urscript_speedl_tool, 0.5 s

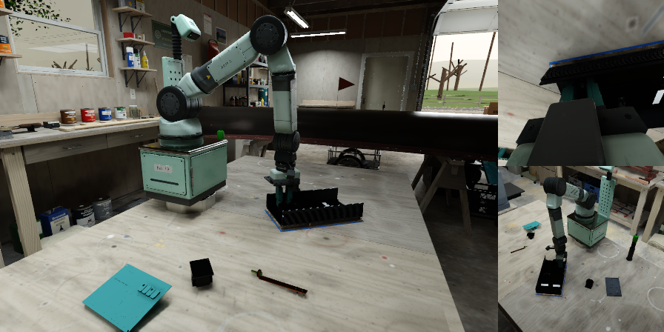R 127 379 903, 0 100 0, 97 0 25, 24. Camera 418, 0 26 97, 100 -1 0

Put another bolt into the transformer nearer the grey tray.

speedl(in_tool([0.015, 0.011, -0.121, 0.00, -0.01, 0.03]), a=5)
rq_move(175)
